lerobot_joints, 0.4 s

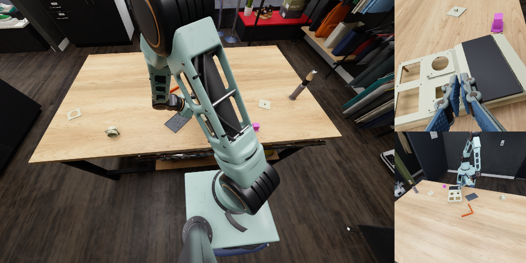R joints -35 37 0 120 -58 60 -27, 434 34 864, 24 -73 -64, -95 -33 2, 5. Torso joints 309. Base. Camera -14 129 1428, 50 -5 -87, -9 -100 0
{"j1.pos": -35.5, "j2.pos": 36.9, "j3.pos": -0.1, "j4.pos": 120.0, "j5.pos": -57.9, "j6.pos": 60.0, "j7.pos": -26.7, "grip.pos": 4, "t1.pos": 308.9, "forward.pos": 0.0, "left.pos": 0.0, "turn_left.pos": 0.0}

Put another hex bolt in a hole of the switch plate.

{"j1.pos": -9.2, "j2.pos": 27.0, "j3.pos": 11.0, "j4.pos": 117.9, "j5.pos": -41.7, "j6.pos": 38.9, "j7.pos": -71.0, "grip.pos": 0, "t1.pos": 308.8, "forward.pos": 0.0, "left.pos": 0.0, "turn_left.pos": 0.0}
